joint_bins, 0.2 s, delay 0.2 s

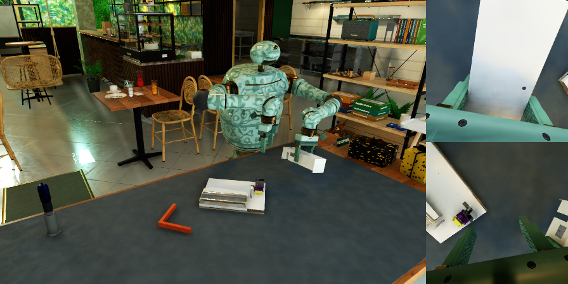R joints 117 54 -101 117 131 -105 -111, 460 -238 943, 0 0 -100, -44 90 0, 71. L joints 92 11 -88 88 104 -92 -81, 514 -48 854, 9 -21 -97, -10 -97 20, 70. Torso joints 240. Base. Camera 1417 -1111 1505, -79 48 -39, 52 85 0

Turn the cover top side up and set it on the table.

128 129 128 128 128 128 128 165 125 116 124 107 132 121 118 139 128 128 128 128
